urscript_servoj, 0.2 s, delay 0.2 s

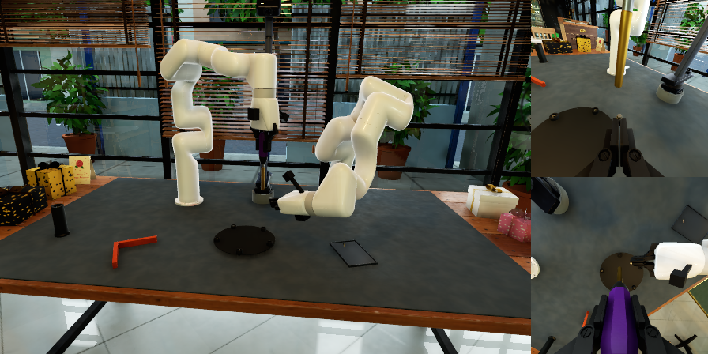R joints 36 -6 17 107 2 79 -85, 326 31 328, -1 0 -100, 68 73 0, 29. L joints -36 33 46 127 41 77 -136, 357 83 132, -60 -76 -25, -80 59 11, 2. Camera 1378 136 528, -95 -9 -29, -10 100 2
servoj([0.6248, -0.1041, 0.2905, 1.8645, 0.0357, 1.3791, -1.4881]) # right
rq_move(171) # right
servoj([-0.6301, 0.5806, 0.8098, 2.2121, 0.7229, 1.3429, -2.3729]) # left
rq_move(250) # left

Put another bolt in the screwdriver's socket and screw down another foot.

servoj([0.6248, -0.1034, 0.2904, 1.8612, 0.0357, 1.3822, -1.4880]) # right
rq_move(254) # right
servoj([-0.6222, 0.6195, 0.8577, 2.2276, 0.7535, 1.3346, -2.4806]) # left
rq_move(255) # left
